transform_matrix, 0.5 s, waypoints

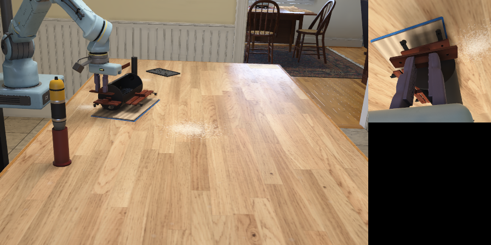R 512 -421 102, 0 0 -100, -95 31 0, 17. Base. Camera 852 -1799 488, -3 94 -34, 100 5 3
matrix: -0.311 -0.951 -0.004 0.512 -0.951 0.311 0.000 -0.421 0.001 0.004 -1.000 0.102; gripper: 0.017
base: 0.000 0.000 0.000

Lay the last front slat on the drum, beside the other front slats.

matrix: -0.225 -0.974 0.004 0.515 -0.974 0.225 0.002 -0.433 -0.003 -0.003 -1.000 0.081; gripper: 0.016
